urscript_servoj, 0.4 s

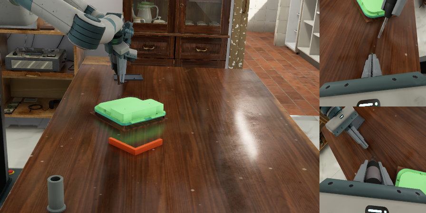R joints 66 40 -88 123 -112 59 44, 479 -33 137, 4 49 -87, 63 -69 -36, 35. L joints 41 45 -66 108 -100 59 -19, 492 100 46, -5 -61 -79, -92 -29 28, 2. Torso joints 769. Base. Camera 544 -1973 654, 6 94 -33, 100 -5 4
servoj([1.1495, 0.6956, -1.5272, 2.1391, -1.9466, 1.0375, 0.7595]) # right
rq_move(185) # right
servoj([0.7098, 0.7875, -1.1483, 1.8863, -1.7382, 1.0271, -0.3349]) # left
rq_move(251) # left
set_torso([0.769])
set_base([0.000, 0.000, 0.0000])

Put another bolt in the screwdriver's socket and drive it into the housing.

servoj([1.1504, 0.6962, -1.5266, 2.1409, -1.9458, 1.0383, 0.7603]) # right
rq_move(205) # right
servoj([0.6766, 0.7049, -1.1337, 1.7879, -1.5955, 0.9433, -0.9505]) # left
rq_move(255) # left
set_base([0.000, 0.000, 0.0003])
